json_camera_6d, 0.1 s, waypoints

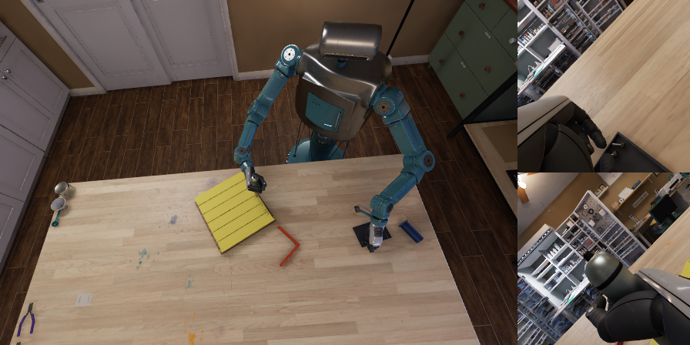R 42 72 1037, 89 39 -23, -45 82 -36, 0, tips 35 64 103, 20 37 69, 5 37 68. L 498 320 1092, 6 50 86, 3 -86 50, 3, tips 18 -34 106, 18 -60 108, 7 -43 74. Base. Camera 1157, -6 -45 -89
{"right": {"position": [0.042, 0.072, 1.037], "rotation": [-0.049, -0.424, -0.904, -0.452, 0.817, -0.359], "gripper": 0.000, "thumb": [0.035, 0.064, 0.103], "index": [0.020, 0.037, 0.069], "middle": [0.005, 0.037, 0.068]}, "left": {"position": [0.498, 0.320, 1.092], "rotation": [-0.998, 0.009, 0.065, 0.025, -0.865, 0.502], "gripper": 0.003, "thumb": [0.018, -0.034, 0.106], "index": [0.018, -0.060, 0.108], "middle": [0.007, -0.043, 0.074]}, "base": [0.000, 0.000, 0.000]}

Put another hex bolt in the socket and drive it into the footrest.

{"right": {"position": [0.042, 0.074, 1.043], "rotation": [-0.073, -0.432, -0.899, -0.450, 0.819, -0.357], "gripper": 0.000, "thumb": [0.035, 0.065, 0.102], "index": [0.021, 0.045, 0.058], "middle": [0.005, 0.047, 0.058]}, "left": {"position": [0.498, 0.321, 1.092], "rotation": [-0.998, 0.009, 0.066, 0.025, -0.865, 0.502], "gripper": 0.003, "thumb": [0.018, -0.034, 0.106], "index": [0.018, -0.060, 0.108], "middle": [0.006, -0.043, 0.073]}, "base": [0.000, 0.000, 0.000]}
